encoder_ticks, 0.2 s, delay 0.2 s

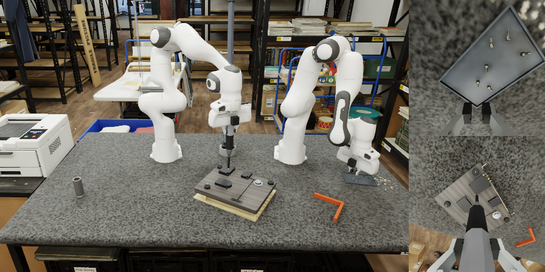R joints 7 -22 42 141 17 56 13, 337 -12 303, 1 1 -100, -42 91 0, 32. L joints -49 8 -1 166 4 7 -109, 271 623 53, 0 -1 -100, 82 57 -1, 13. Camera 1585 -92 879, -90 -3 -44, -3 100 0
2133,1797,2531,3648,2244,2688,2196,32,1485,2143,2040,3932,2092,2127,807,13

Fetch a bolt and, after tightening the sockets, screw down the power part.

2132,1796,2530,3647,2244,2691,2196,22,1482,2176,2045,3925,2096,2097,804,13
